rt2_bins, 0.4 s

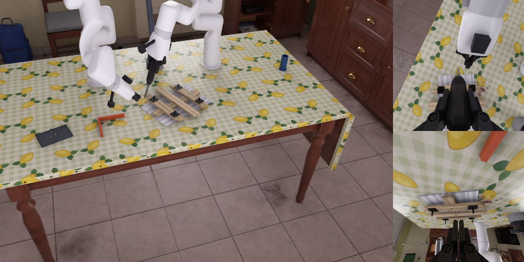R 444 -196 892, -18 62 -76, -96 -28 0, 2. L 455 -103 1046, 9 -33 -94, -92 -40 5, 31. Camera 1942 -414 1961, -72 25 -65, 31 95 3

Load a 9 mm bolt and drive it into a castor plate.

0 146 136 128 130 132 133 255 128 128 128 128 128 128 255
